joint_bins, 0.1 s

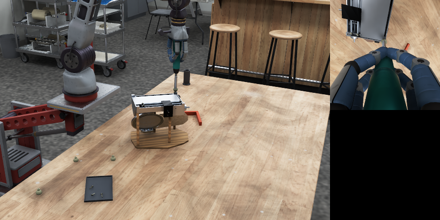R joints -4 12 101 2 68 -136, 775 43 344, -2 2 -100, -76 65 3, 0, tips 21 -2 145, 18 8 146, -18 5 146, -18 -8 145. Torso joints 380. Base. Camera 1390 -1491 825, -36 84 -40, 91 41 2

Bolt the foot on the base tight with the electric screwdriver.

128 130 125 129 131 127 0 128 128 128 128 128 128 128 128 128 128 128 128 128 128 128 128
